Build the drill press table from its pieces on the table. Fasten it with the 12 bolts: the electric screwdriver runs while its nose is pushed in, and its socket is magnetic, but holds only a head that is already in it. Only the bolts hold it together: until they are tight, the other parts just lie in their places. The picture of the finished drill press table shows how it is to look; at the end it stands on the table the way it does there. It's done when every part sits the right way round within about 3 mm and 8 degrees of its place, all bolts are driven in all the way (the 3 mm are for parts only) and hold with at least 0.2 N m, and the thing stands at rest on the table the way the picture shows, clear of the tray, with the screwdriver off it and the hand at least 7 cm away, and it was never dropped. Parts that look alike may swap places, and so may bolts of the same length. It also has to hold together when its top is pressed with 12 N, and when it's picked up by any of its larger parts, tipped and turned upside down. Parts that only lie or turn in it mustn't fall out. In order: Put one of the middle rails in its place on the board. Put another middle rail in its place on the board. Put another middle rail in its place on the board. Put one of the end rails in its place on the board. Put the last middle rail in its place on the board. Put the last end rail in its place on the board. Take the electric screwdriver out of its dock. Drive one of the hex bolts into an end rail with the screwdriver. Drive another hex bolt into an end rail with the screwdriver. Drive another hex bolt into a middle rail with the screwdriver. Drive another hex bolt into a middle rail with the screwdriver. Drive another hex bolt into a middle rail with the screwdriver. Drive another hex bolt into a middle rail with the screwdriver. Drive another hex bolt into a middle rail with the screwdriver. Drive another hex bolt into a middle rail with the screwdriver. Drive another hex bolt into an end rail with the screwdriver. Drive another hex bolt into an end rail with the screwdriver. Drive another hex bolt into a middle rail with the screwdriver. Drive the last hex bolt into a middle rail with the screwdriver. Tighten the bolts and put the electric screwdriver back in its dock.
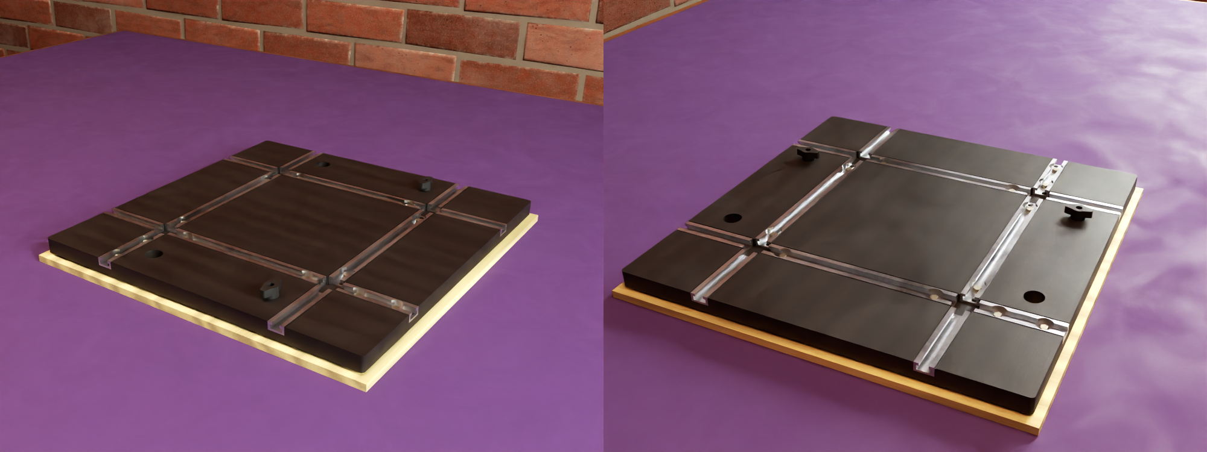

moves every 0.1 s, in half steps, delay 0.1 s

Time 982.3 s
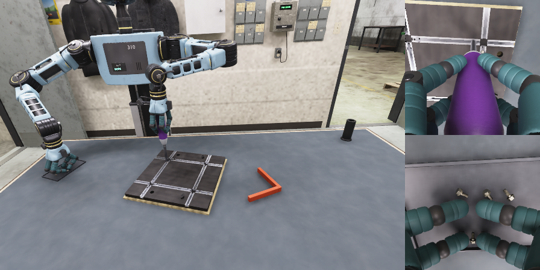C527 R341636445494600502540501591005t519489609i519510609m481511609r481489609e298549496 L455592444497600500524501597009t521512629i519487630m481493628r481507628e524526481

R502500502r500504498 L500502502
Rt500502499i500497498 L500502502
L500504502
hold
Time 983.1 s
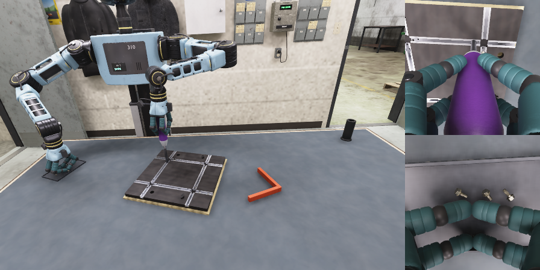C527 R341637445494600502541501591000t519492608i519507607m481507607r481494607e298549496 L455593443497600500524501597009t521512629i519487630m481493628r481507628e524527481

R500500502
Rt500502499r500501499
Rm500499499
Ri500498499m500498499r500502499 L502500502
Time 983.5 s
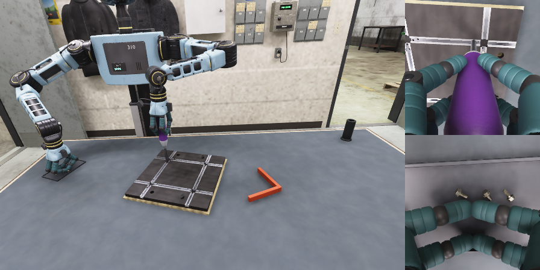C527 R341637445494600502541501591000t519493608i519506607m481506608r481494607e298549496 L455593443497600500524501597009t521512629i519487630m481493628r481507628e524527481

hold
hold
hold
hold
hold
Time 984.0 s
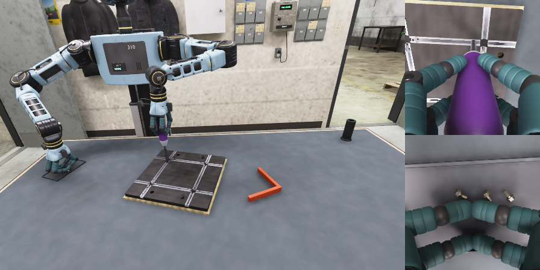C527 R341637445494600502541501591000t519493608i519506607m481506607r481494607e298549496 L456593444497600500524501597009t521512629i519487630m481493628r481507628e524527481

hold
hold
hold
hold
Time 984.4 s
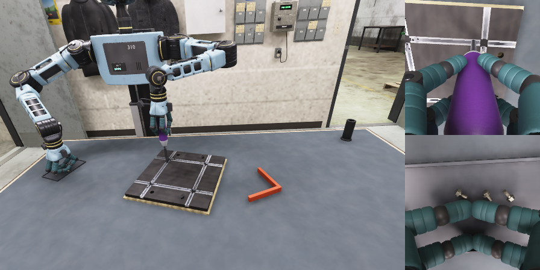C527 R341637445494600502541501591000t519493608i519506607m481506607r481494607e298549496 L456593443497600500524501597009t521512629i519487630m481493628r481507628e524527481

hold
hold
hold
hold
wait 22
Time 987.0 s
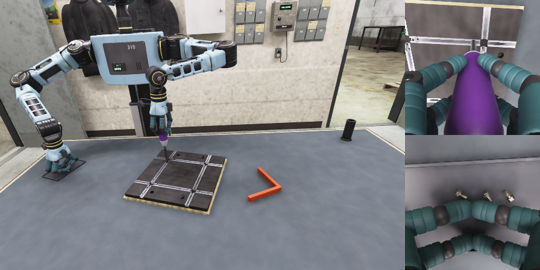C527 R341637445494600502541501591000t519493608i519506607m481506607r481494607e298549496 L456593443497600500524501597009t521512629i519487630m481493628r481507628e524527481

hold
hold
hold
Rt500504498i500494497m500495497r500505497 L500502502
Rt500506496i500491494m500492494r500508494 L500504502
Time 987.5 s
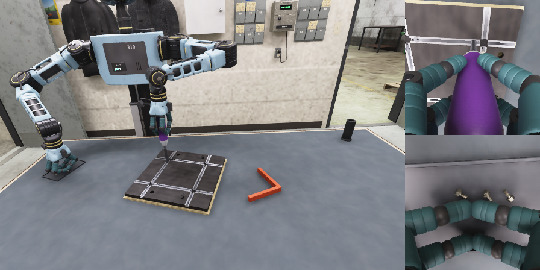C527 R341637445494600502541501591000t519493608i519506607m481506607r481495607e298549496 L456593443497600500524501597009t521512629i519487630m481493628r481507628e524527481

Ri500491493m500491493r500509493 L500506502
Rt500506496i500491493 L500508502
L500510502
L502510502
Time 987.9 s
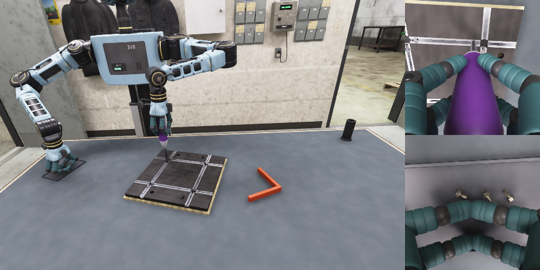C527 R341637445494600502541501591000t519494608i519505607m481505607r481495607e298549496 L455594444497600500524501597009t521512629i519487630m481493627r481507627e524527481

hold
L502508502
hold
hold
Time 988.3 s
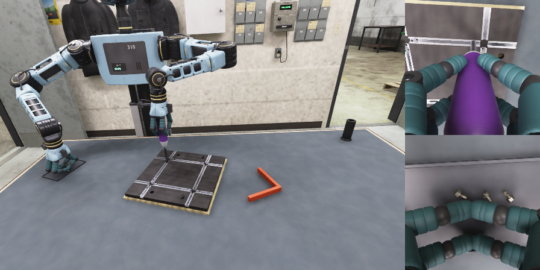C527 R341637445494600502541501591000t519494608i519505607m481505607r481495607e298549496 L455594444497600500524501597009t521512629i519487630m481494627r481507627e524527481

Lt498488495
hold
R500496502
R500492502
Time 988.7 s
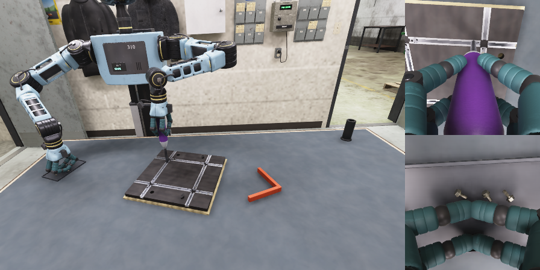C527 R341637445494600502541501591000t519494608i519505607m481505607r481495607e298549496 L455595444497600500524501597009t521512629i519487630m481494627r481507627e524527481

R500486502
R500482500 L500506502
R500478500
R502472498
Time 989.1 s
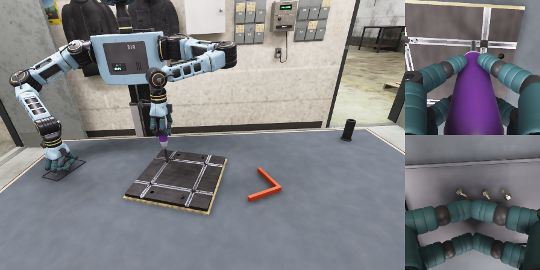C527 R341635445494600502541501591000t519494608i519505607m481505607r481495607e297548496 L455595444497600500524501597009t521512629i519487630m481494627r481507627e523527481

R502470498 L502506502
R502472500
R500480500
R500488502
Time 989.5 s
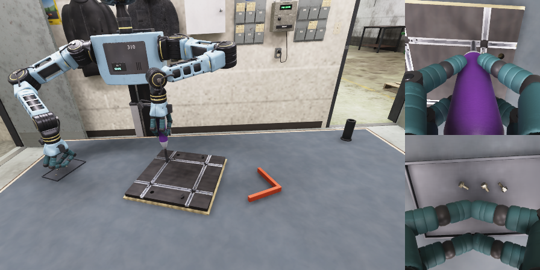C527 R341630445494600501541501591000t519494608i519505607m481505607r481495607e297546496 L455595444497600500524501597009t521512629i519487630m481494627r481507627e523527481

hold
hold
hold
hold
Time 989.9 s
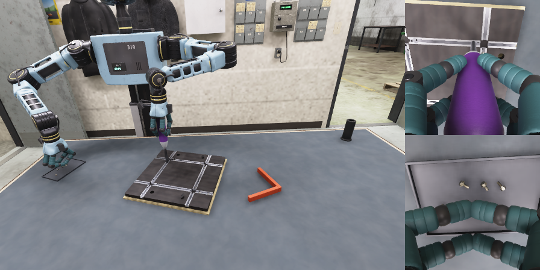C527 R341629445494600502541501591000t519494608i519505607m481505607r481495607e296546497 L455595444497600500524501597009t521512629i519487630m481494627r481507627e523527481

hold
R502500500 L500506502
hold
L500506500
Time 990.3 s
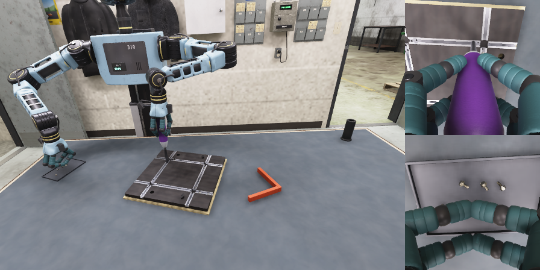C527 R341629445494600502541501591000t519494608i519505607m481505607r481495607e296546497 L455595444497600500524501597009t521512629i519487630m481494627r481507627e523527481

hold
hold
hold
hold
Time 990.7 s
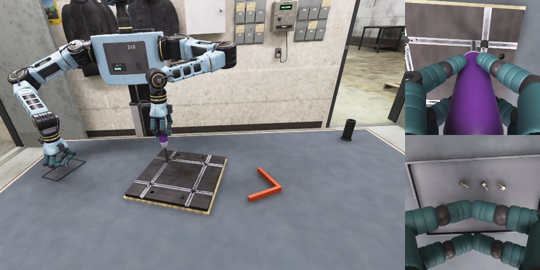C527 R341629445494600502541501591000t519494608i519505607m481505607r481495607e296546496 L455595443497600500523501597009t522511629i519486630m481495627r481508628e523527480

hold
hold
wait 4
Lt497492497i500515494m500508496r500491496
Lt497495498i500510496m500504498r500496498
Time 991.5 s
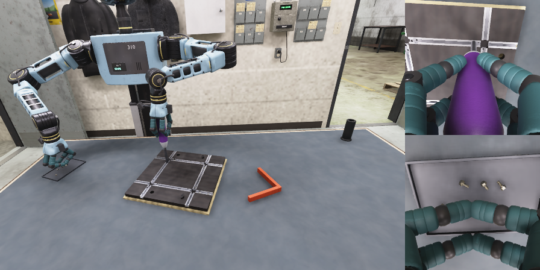C527 R341629445494600502541501591000t519494608i519505607m481505607r481495607e296546497 L455595443497600500524501597009t521512629i519486630m481494627r481507628e523527480

Lt497497499i500507498m500501500r500499500
Lt497498500i500505499m500499501r500501501
Lt498499500i500503499m500498501r500502501
Li500502499m500497501r500503501
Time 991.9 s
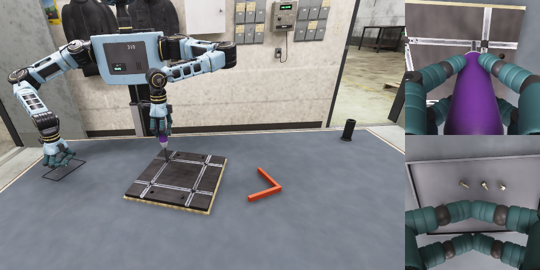C527 R341629445494600502541501591000t519494608i519505607m481505607r481495607e296546497 L455595443497600500524501597011t521513630i519486630m481493628r481508628e523527480

Lt498499500m500496502r500504502
Lt498500500i500501500r500505502
Lm500496502
Lm500495502
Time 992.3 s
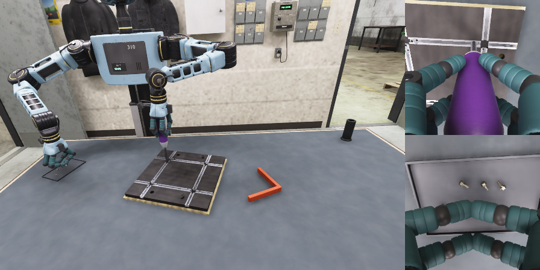C527 R341629445494600502541501591000t519494608i519505607m481505607r481495607e296546497 L455595443497600500524501597012t521514630i519485630m481492628r481508628e523527480

Li500501500r500505502
Lt498500500i500500499r500506502
Lt498498500i500503499m500498501r500502502
Lt498493498i500511496m500506498r500495499
Lt498488495i500519492m500513494r500487494
Lt498487494i500521490m500515492r500485492
L500504502
L500500502
L500494502
L502484502
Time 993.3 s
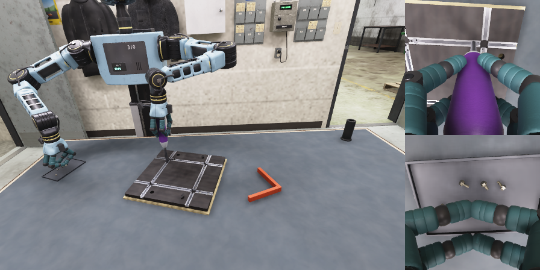C527 R341629445494600502541501591000t519494608i519505607m481505607r481495607e296546496 L455595443497600500524501597010t521512630i519486630m481493628r481507628e523527480

L502474502
L500460502
L500448502
R499498504 L500452502
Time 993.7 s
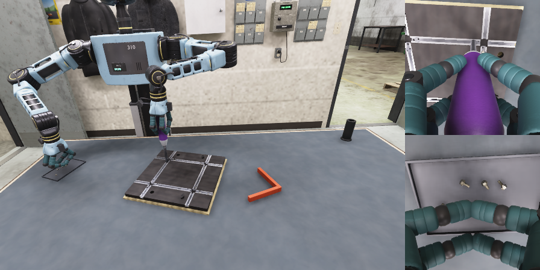C527 R341629445494600502541501591000t519494608i519505607m481505607r481495607e296546497 L455592443497600500524501597010t521512630i519486630m481493628r481507628e524526481

L500462500
L500476500
hold
hold
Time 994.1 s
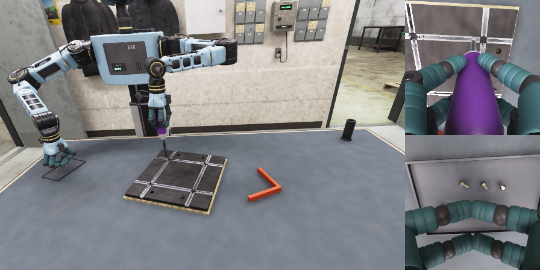C527 R341629445494600502541501591000t519494608i519505607m481505607r481495607e296546497 L455585443497600500524501597010t521512630i519486630m481493628r481507628e524524481

hold
hold
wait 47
R501498506500498500500 L497496504500494502500
R502498511500494500500 L493494505501488506500
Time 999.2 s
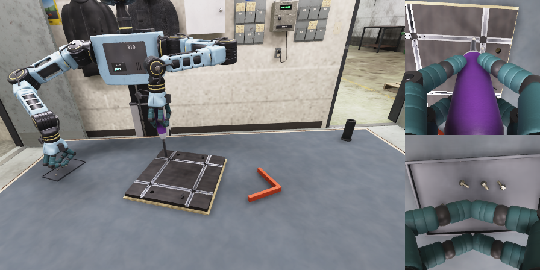C527 R341629445494600502541501591000t519494608i519505607m481505607r481495607e296546497 L455585443497600500524501597010t521512630i519486630m481493628r481507628e524524481

R502498519500490500500 L485494505503478513500
R503498525500486500500 L478494506505470517500
R505496534500482500500 L472494506507458524500
R506494540500478500500 L465494509510450529500
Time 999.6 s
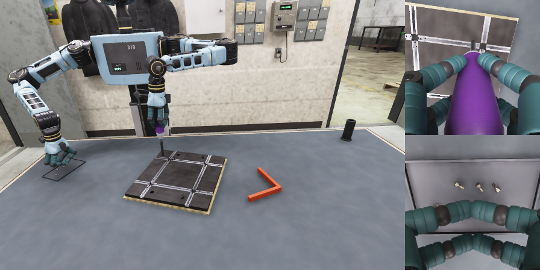C527 R341629447494600501536501593000t519494608i519505607m481505607r481495607e295545498 L453584444491600501513500599010t521512630i519486630m481493628r481507628e524525482

R507494542500474500500 L463496509514444532500e511504515
R507494544500474500500 L461498510516442532500
R508494540500476500500 L457500509520442533500
R505494534500480500500 L455504509524442534500
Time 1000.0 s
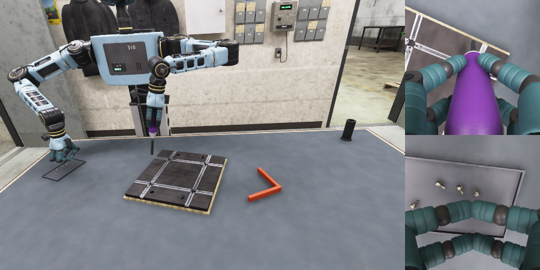C527 R342628454494600500523501597000t519494608i519505607m481505607r481495607e293544501 L447584444474597502484493598010t521512630i519486630m481493628r481507628e526526484

R505496526500484500500 L456508507526442534500
R503498517500490500500 L456512507528444532500
R502498511500494500500 L455516509532446533500
L453520511534448534500
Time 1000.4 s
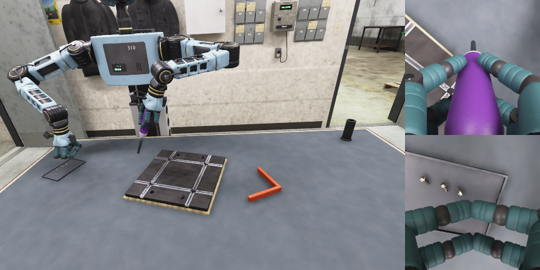C527 R343628458494600499513501599000t519494608i519505607m481505607r481495607e292543503 L439585445456590504456474586009t521512630i519486630m481493628r481507628e527529486

L453524511536448532500
L453528511538450533500
L450530512542452531500
L449534512544454532500
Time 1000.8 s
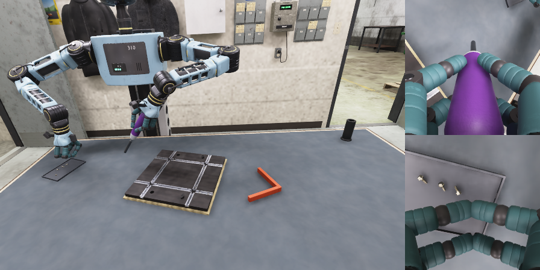C527 R343628459494600499512501599000t519494608i519505607m481505607r481495607e292543503 L430589447439579506440449562009t521512630i519487630m481493628r481507628e527533486

L444536513546456532500
L442540512548458533500e480540490
L440544514551460531500r500487493
L438546514551462529500
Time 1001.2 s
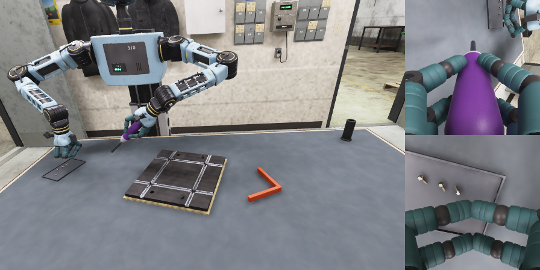C527 R343628459494600499512501599000t519494608i519505607m481505607r481495607e292543503 L421595448424565508440426530009t521512630i519487630m481493628r481507628e525539485

R502500502 L436550513553466530500
L432552512555468530500
L432554512555472530500
L432554514553474528500
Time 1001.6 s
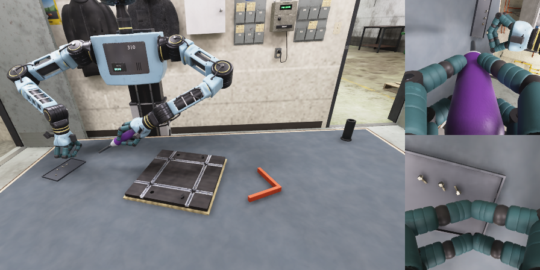C527 R343628459494600499512501599000t519494608i519505607m481505607r481495607e292543503 L410603450413548509451413494009t521512630i519487630m481493628r481507628e519549484

L433548517548480524500
L436540515541484521500
L444530513529488516500
L455520511520492510500
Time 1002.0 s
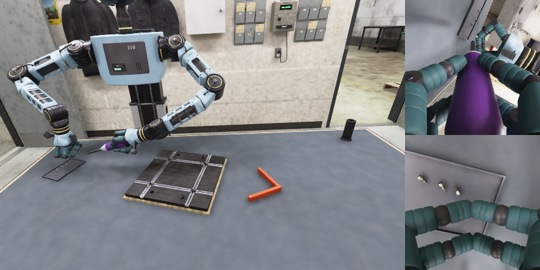C527 R343628459494600499512501599000t519494608i519505607m481505607r481495607e292543503 L398611452406533510466413463009t521512630i519487630m481493628r481507628e510562485

L467512509511496506500
L478506506505498503500
L487502503
L495500503
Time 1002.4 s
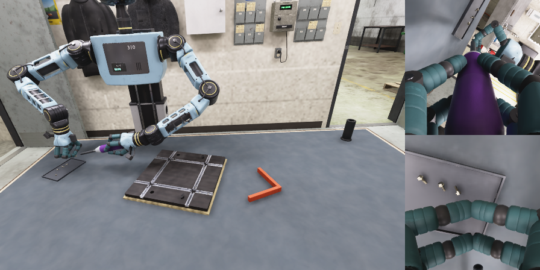C527 R343628459494600499512501599000t519494608i519505607m481505607r481495607e292543503 L392614453404527509472416454009t521512630i519487630m481493628r481507628e505568486

hold
hold
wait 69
R505498503500500498500
R509496506499500494500
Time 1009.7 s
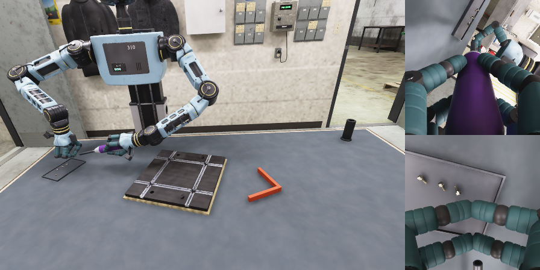C527 R343628459494600499512501599000t519494608i519505607m481505607r481495607e292543503 L391614453404527509472416454009t521512630i519487630m481493628r481507628e504568485

R513496507500502490500
R515496505498502489500
R515496505498502489500
R516496503498502489500
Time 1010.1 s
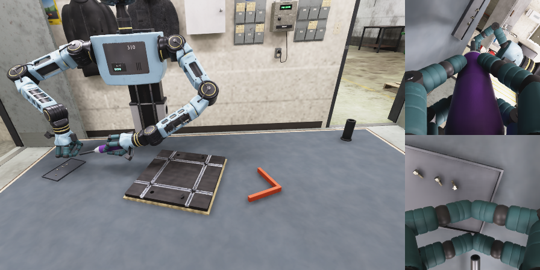C527 R345627459498600499513501599000t519494608i519505607m481505607r481495607e291543504 L391614453404527509472416454009t521512630i519487630m481493628r481507628e504568485

R514496503500502492500
R512498501
R508498502
R506498501
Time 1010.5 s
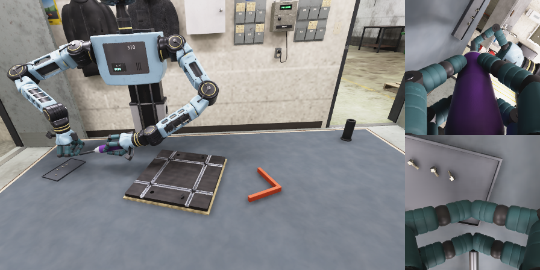C527 R347627459503600499514501599000t519494608i519505607m481505607r481495607e291543505 L391614453404527509472416454009t521512630i519487630m481493628r481507628e504568485

hold
R504496501
hold
R504498501
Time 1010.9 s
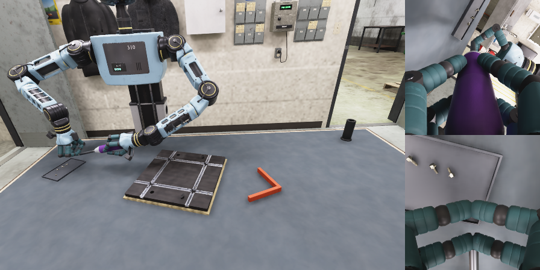C527 R348627459503600499514501599000t519494608i519505607m481505607r481495607e291543504 L391614453404527509472416454009t521512630i519487630m481493628r481507628e504568485

R504498503
R504498503
R504498503
hold
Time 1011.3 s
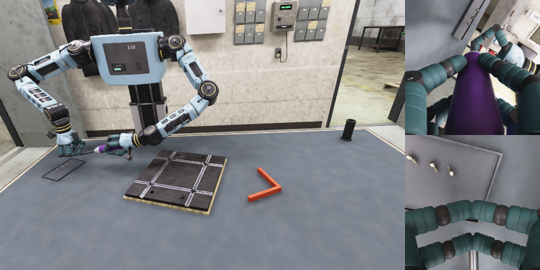C527 R348627459503600499514501599000t519494608i519505607m481505607r481495607e291543504 L391614453404527509472416454009t521512630i519487630m481493628r481507628e504568485

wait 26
Rr500508494
Rt500504497i500493495m500493495r500506495
R504498503t500503498i500495497m500495497r500505497
Rt500503499i500496498m500496498r500504498
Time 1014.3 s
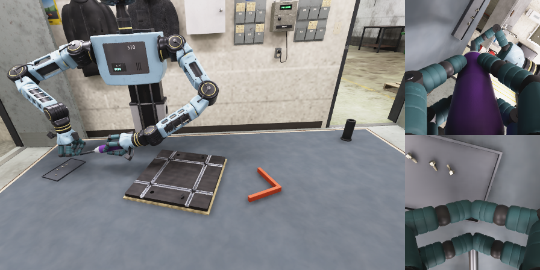C527 R349627459503600499514501599000t519494608i519505607m481505607r481495607e291543504 L391614453404527509472416454009t521512630i519487630m481493628r481507628e504568485

Rt500502499i500497498m500497498r500503498
R500500502i500497498r500503498
R498500502r500502498
R493500503i500497498m500498498
R489502504t500502499r500502499
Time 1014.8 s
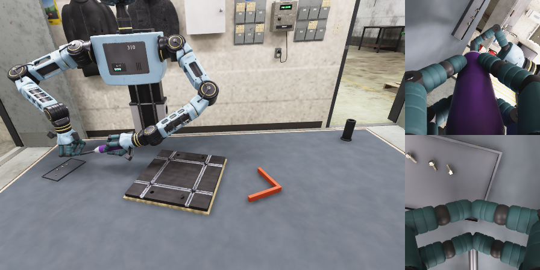C527 R348627459503600499514501599000t519494608i519506608m481505608r481495608e291543504 L391614453404527509472416454009t521512630i519487630m481493628r481507628e504568485

R487502503m500498499
R485504503
R485504501
R486506499
